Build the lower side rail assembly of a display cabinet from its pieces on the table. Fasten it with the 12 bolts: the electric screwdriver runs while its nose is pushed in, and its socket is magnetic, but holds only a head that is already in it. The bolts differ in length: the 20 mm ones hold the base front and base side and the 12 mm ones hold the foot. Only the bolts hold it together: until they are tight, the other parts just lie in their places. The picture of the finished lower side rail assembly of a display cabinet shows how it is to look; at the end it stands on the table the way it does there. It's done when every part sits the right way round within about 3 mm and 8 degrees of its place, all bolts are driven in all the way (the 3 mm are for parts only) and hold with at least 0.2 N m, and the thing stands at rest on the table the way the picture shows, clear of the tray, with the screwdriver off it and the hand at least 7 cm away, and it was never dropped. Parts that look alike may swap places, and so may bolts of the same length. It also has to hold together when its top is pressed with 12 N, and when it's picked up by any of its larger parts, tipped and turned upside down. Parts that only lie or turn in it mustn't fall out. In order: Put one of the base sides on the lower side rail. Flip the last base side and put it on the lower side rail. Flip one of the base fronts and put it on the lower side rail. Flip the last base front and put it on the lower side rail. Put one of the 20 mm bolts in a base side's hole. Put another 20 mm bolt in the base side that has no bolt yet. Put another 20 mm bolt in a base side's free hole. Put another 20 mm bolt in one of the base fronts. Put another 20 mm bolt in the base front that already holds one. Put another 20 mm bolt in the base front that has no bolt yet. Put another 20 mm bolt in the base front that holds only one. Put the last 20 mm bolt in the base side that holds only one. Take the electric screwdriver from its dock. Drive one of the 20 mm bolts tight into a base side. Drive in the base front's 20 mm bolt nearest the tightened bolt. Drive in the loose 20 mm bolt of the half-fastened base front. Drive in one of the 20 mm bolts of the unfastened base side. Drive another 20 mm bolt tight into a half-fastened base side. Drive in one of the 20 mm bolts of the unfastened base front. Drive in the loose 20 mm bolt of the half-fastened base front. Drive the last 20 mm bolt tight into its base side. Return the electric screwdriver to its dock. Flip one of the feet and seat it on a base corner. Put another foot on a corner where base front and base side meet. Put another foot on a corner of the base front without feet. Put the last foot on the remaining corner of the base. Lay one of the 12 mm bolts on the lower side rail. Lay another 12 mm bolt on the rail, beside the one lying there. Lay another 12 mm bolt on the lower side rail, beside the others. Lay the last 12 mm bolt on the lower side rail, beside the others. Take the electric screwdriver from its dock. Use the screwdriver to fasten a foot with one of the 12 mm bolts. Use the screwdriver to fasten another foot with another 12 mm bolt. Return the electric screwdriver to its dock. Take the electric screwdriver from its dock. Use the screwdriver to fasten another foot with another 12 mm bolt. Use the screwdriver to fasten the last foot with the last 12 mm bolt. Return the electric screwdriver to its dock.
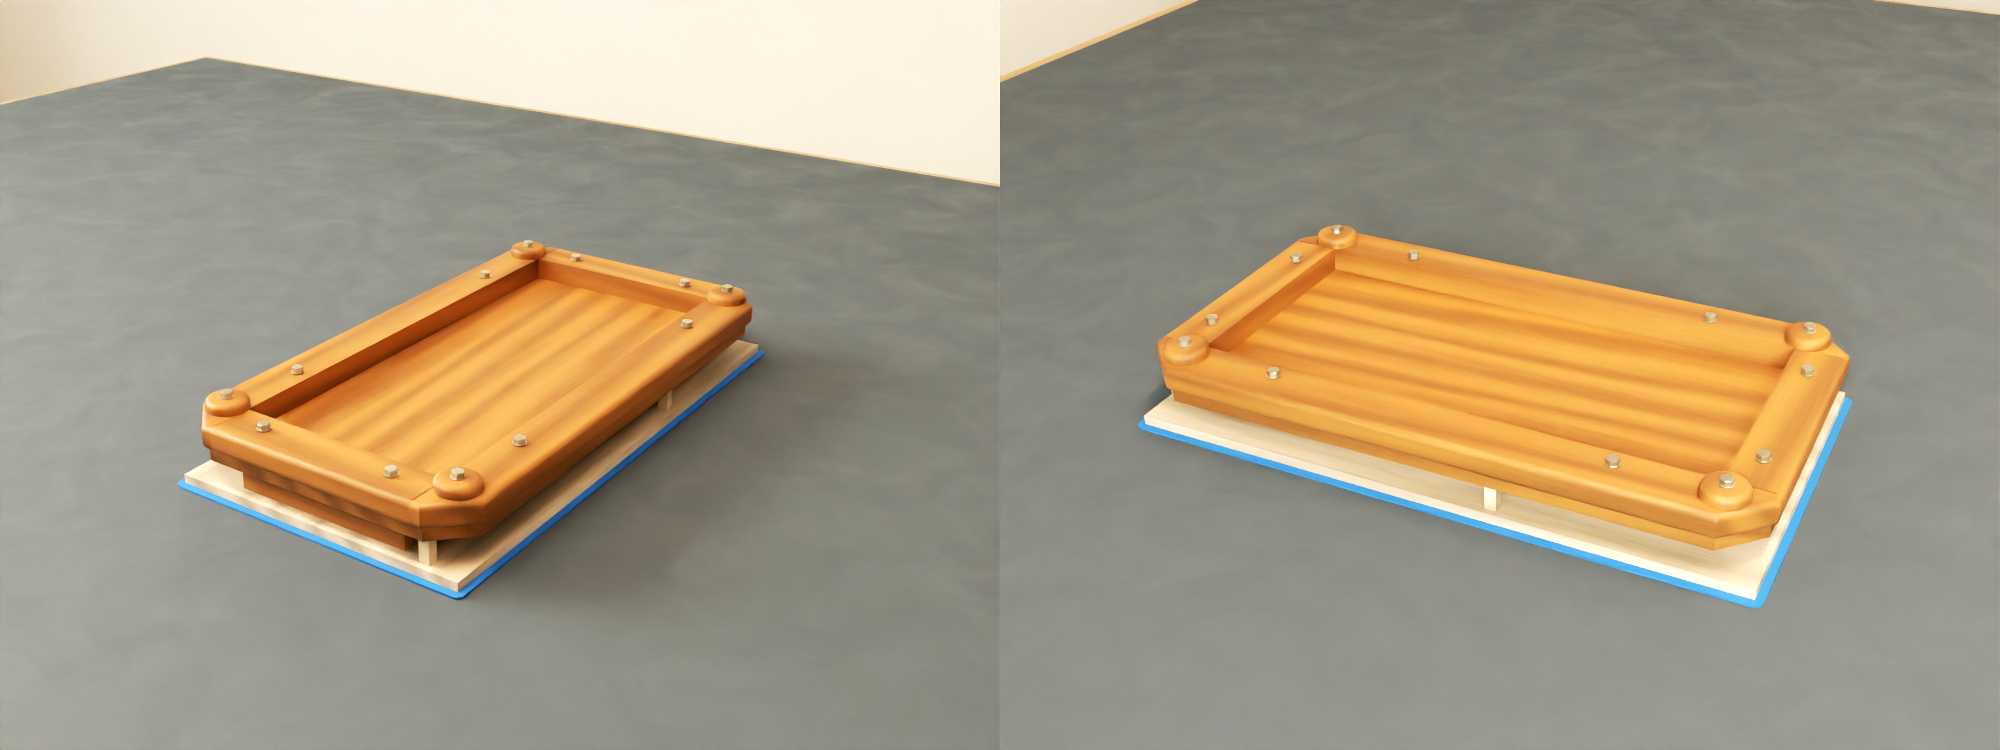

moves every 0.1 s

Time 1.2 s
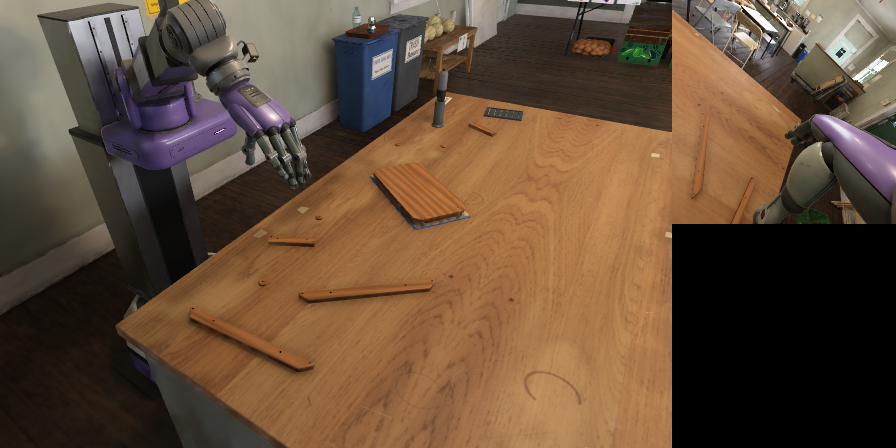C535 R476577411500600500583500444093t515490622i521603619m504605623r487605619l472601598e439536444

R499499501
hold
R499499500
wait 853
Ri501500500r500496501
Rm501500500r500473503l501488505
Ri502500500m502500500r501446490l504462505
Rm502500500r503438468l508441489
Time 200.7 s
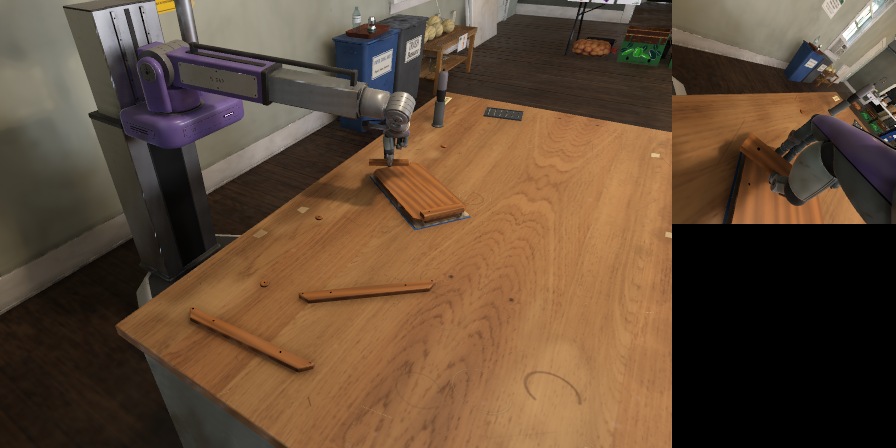C535 R539649555500600499507501600022t515530622i523567623m506566623r492529565l483531557e518597537

R499499500500500500500
R500499502500498500500
R507502514500487500500
R514505527500475500500
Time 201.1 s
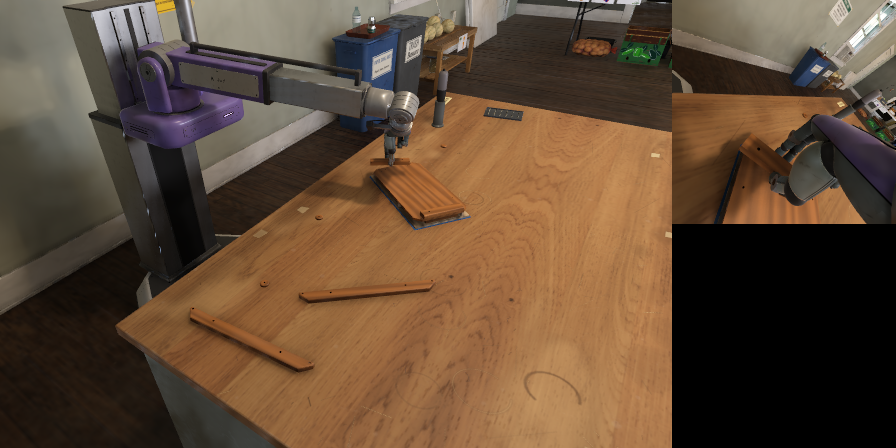C535 R540650557500600499501501600022t515530622i523567623m506566623r492529565l483531557e520597539

R516507531500472500500
R513507527500476500500
R508509516500486500500
R504511507500494500500
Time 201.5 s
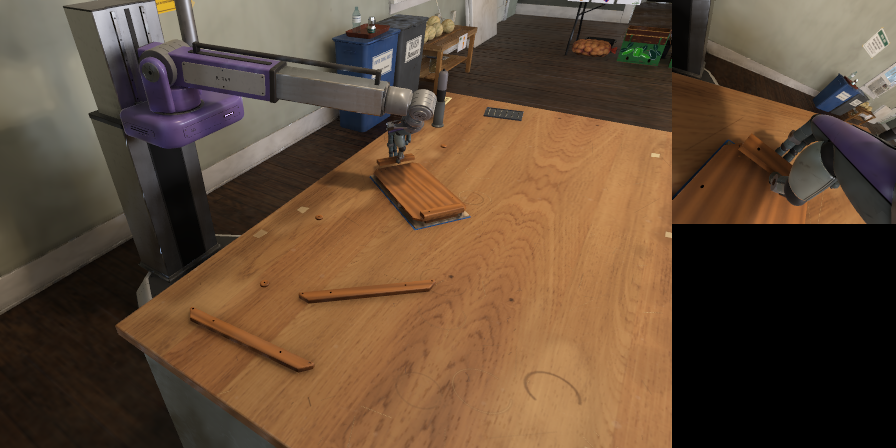C535 R546654568500600498468502595022t515530622i523567623m506566623r492529565l483531557e534600550

R500508501
R499502500500500500500
hold
hold
R499499500
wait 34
R499500500500499500500t501509497i500497499
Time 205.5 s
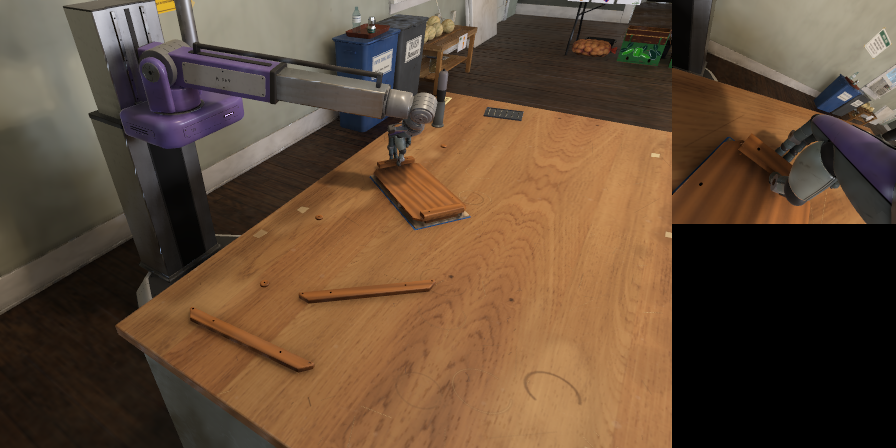C535 R546656568500600498467502595022t515530622i523567623m506566623r492529565l483531557e535602551

R500503500
R500505500500498501500
R500504500
R499502500
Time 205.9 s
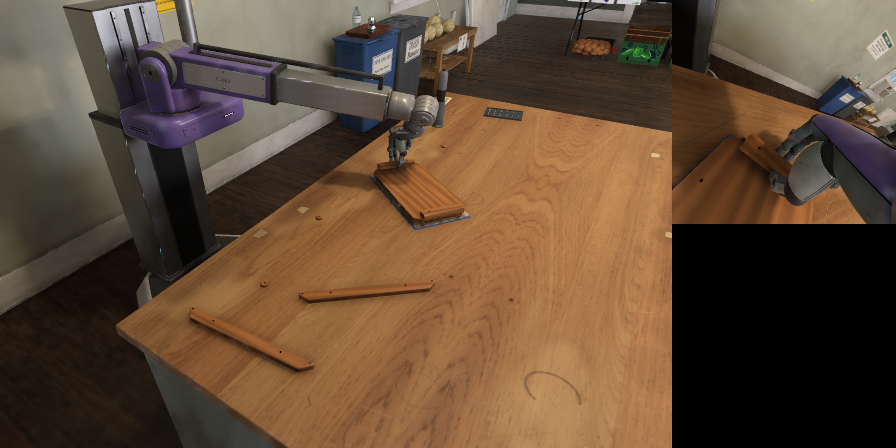C535 R547658568499600498465501594022t515530622i524567623m507566623r492529565l483531557e536604551

hold
hold
R499500500
hold
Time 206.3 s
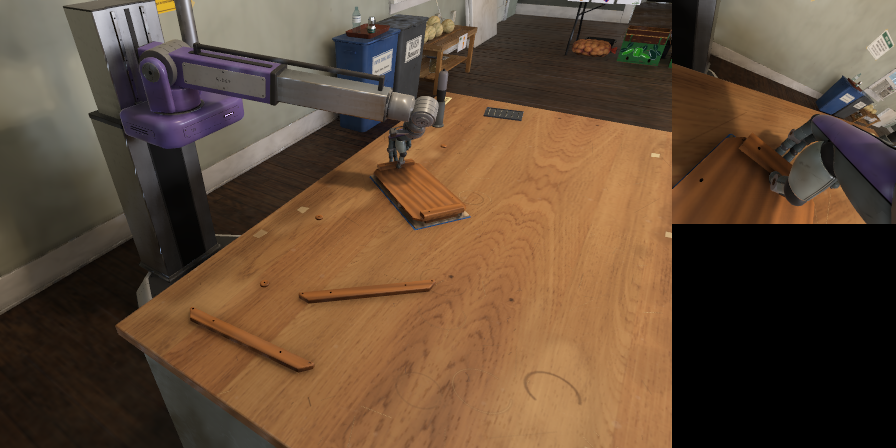C535 R547658568499600498465501594022t515530622i524567623m507566623r492529565l483531557e536605551

R499500500
R499500499
hold
R499500500
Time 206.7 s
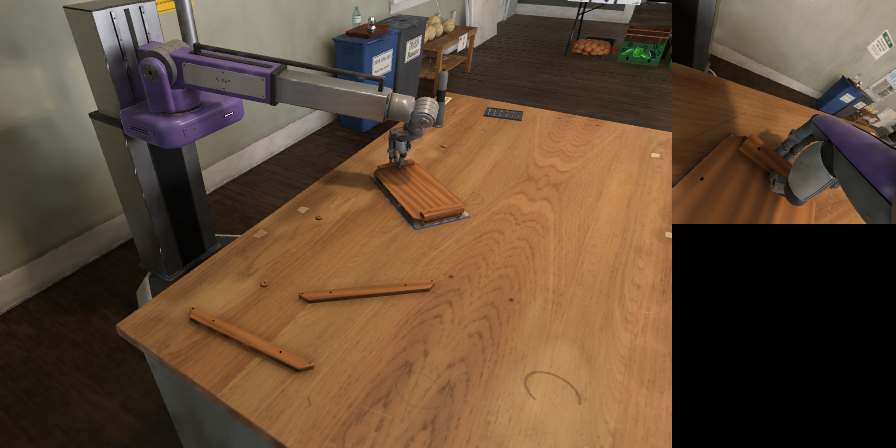C535 R547659568499600498465501594022t515530622i524567623m507566623r492529565l483531557e536605551

hold
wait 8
Rt500504499i500499500m500498499r500500499
Rt500499500i500501500m500501500r500500501l500500501
Rr499500500l499500500
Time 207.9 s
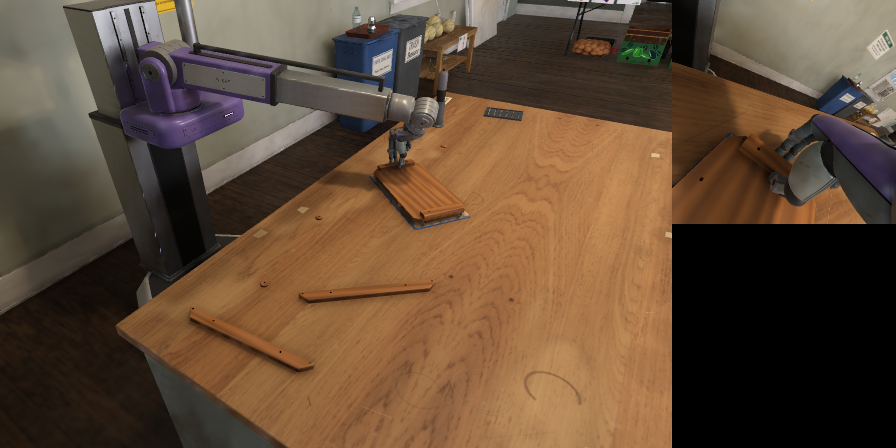C535 R547659569499600498465501594023t515529622i524567623m507567623r492529565l483531558e536605551

Ri500501500m500501500r500500499l501500500
Rt500499500i500501500m500501500r500500499l501500500
Ri500502500m500502500l501500500
Rt500494500i500505500m500506500r500500501l500500502
Rt500493500i500505500r500500503l500499505
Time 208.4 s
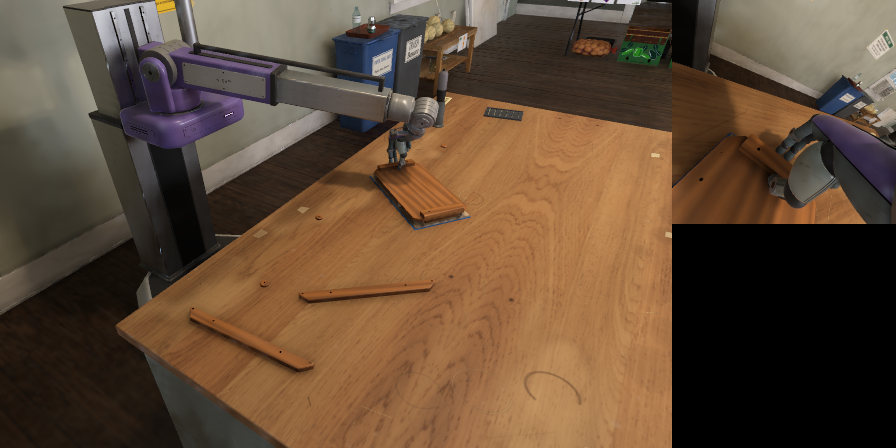C535 R547659569499600498465501594031t515525622i524571623m507571623r492529566l483531558e536605551

Rt500493500i500503500r500499506l500499507
Rt500499500i500499500m500500499r499501509l500500506
Rt500498500i500502500m500502499l500501504
Rt500498500i500503500m500503500r499502505l500501503
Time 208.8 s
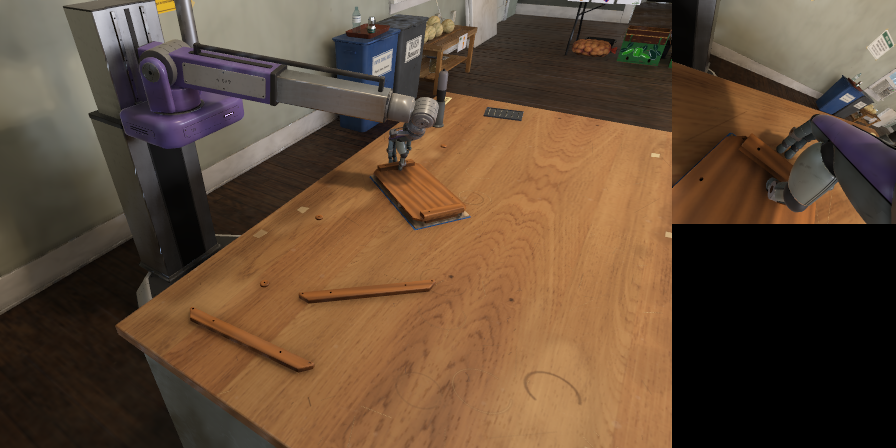C535 R547659569499600498465501594038t515521622i524573623m507574623r492530575l482531565e536605551

R499498499r500502503l500502506
hold
R499497500l500501502
R498495500l500500502
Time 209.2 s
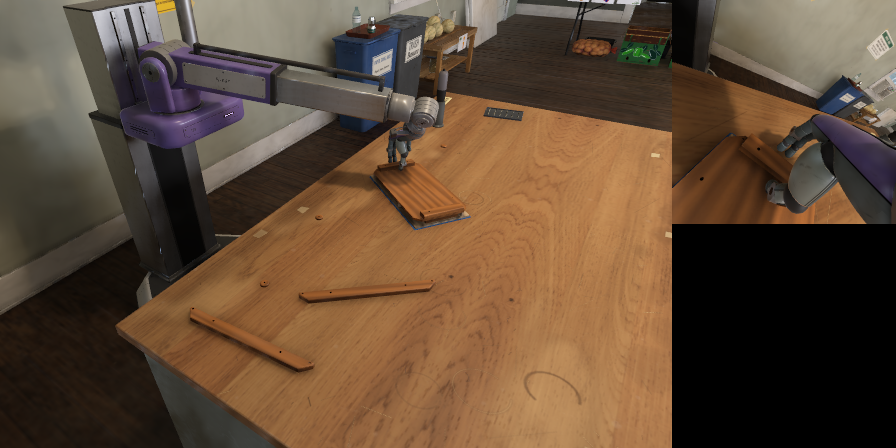C535 R547659568499600498465501594042t515519622i524576623m507576623r492532578l482532569e536605551

R498491500
R499488500
R499487500
R499488500
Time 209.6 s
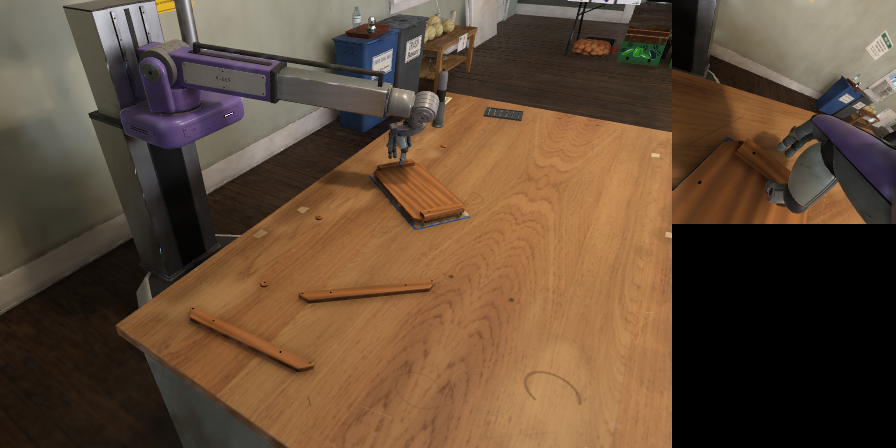C535 R547654568499600498465501594042t515519622i524576623m507576623r492532578l482532570e536602551

R499491500
hold
hold
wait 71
R498498499
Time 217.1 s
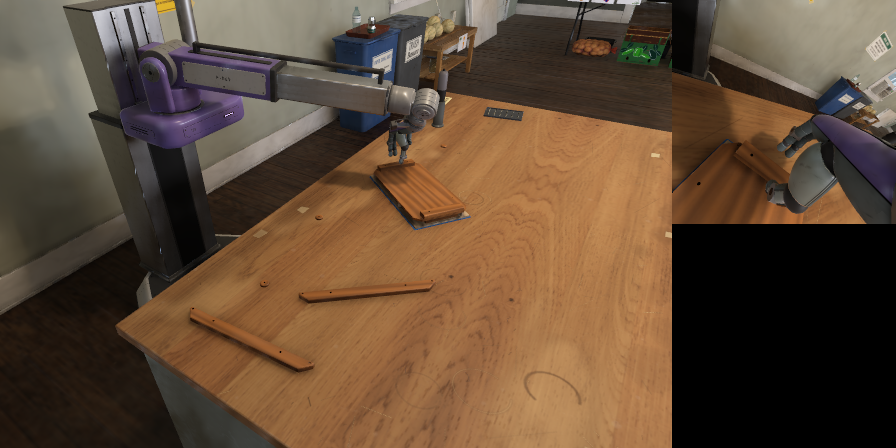C535 R547653569499600498465501594042t515519622i524576623m507576623r492532578l482532570e536600551

R494492496500504499500
R488485492500508499500t500501500m500499500
R476485483500517500500t500503500m500498500
R466491473500526500500t501508499i500497500m500496499r500499498l500500498
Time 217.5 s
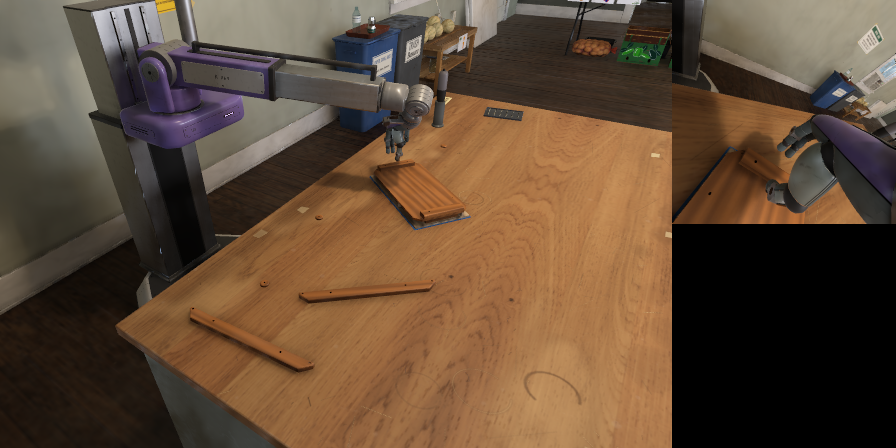C535 R542649565499600498477502597040t515520622i524576623m507575623r492532578l482532570e529596547

R459496468500531500500t501514497i499494500m499493498r500499496l501499497
R457497467500532500500t500499500i500499500m499500500r499500500l500501501
R457497468500532500500m500502501l500501502
R457496468500532500500r500500502
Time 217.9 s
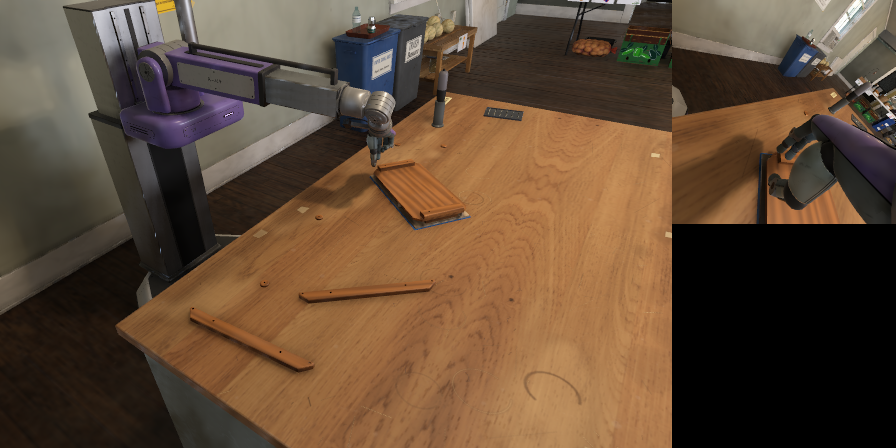C535 R526648552498600499522501598033t515525621i523573623m506573623r491531577l482532570e501595535

R457496467499532500500
R457496467499532500500
R457496467499533500500
R458496467499532500500
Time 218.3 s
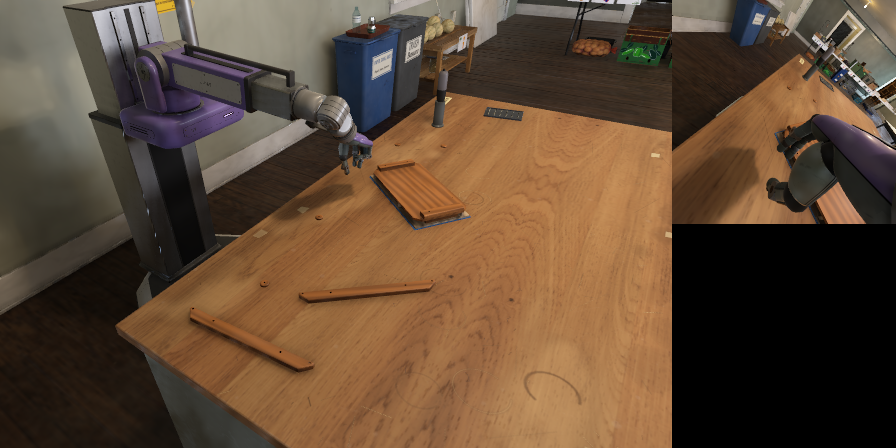C535 R508646538498600500564501577037t515521622i524574623m506574623r492531578l482532570e474594528

R458496467499532500500
R458496467499532500500
R465497464499532500500
R474498460499532500500
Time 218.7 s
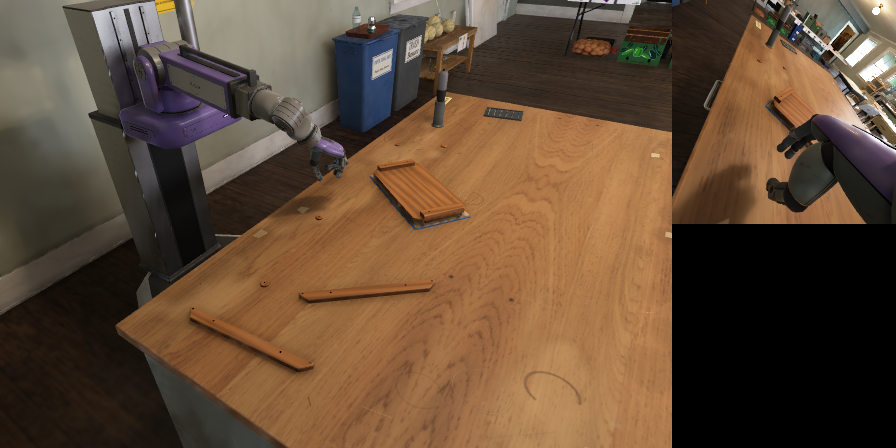C535 R492645524499600501591501541038t515521622i524574623m506574623r492531578l482532570e451593526

R490499455499532500500
R503499451499531500500
R512499449499530501500
R514499448498530501500
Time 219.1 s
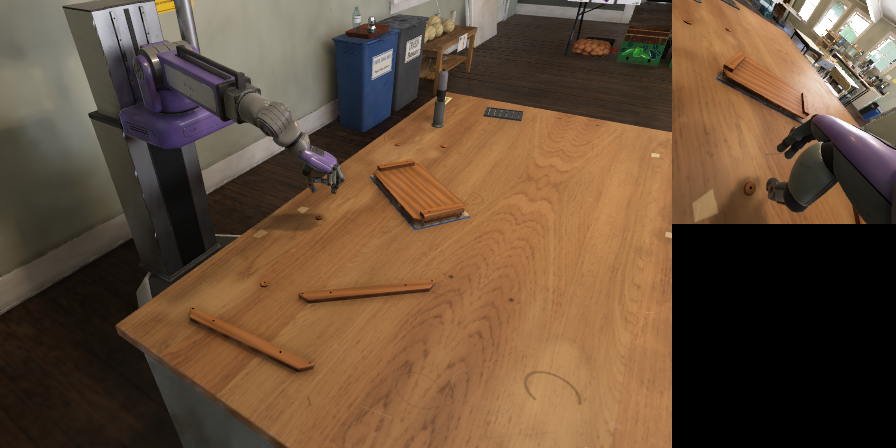C535 R491645505499600502600501497038t515521622i524574623m506574623r492531578l482532570e447593519

R514499448498531500500
R514499448498531500500
R514499448499531500500
R514500448498530500500
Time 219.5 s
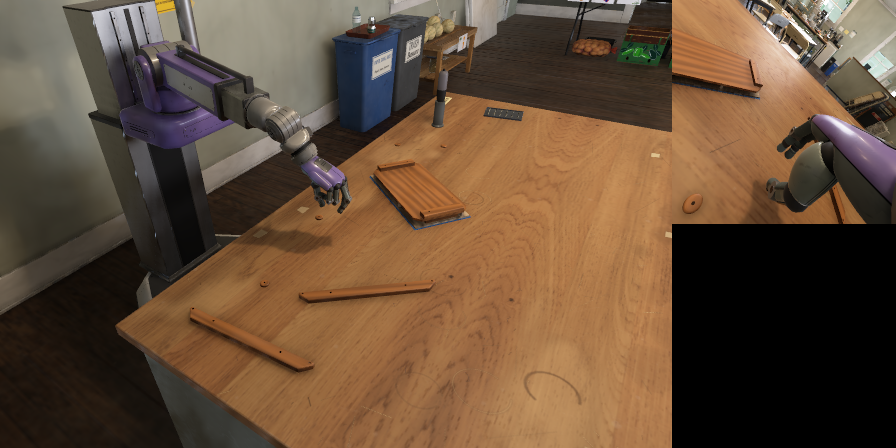C535 R497645484499600502589502455038t515521622i524574623m506574623r492531578l482532570e454592510

R515503449498529501500
R517506449498528501500
R518511450498527501500
R518514454498525500500
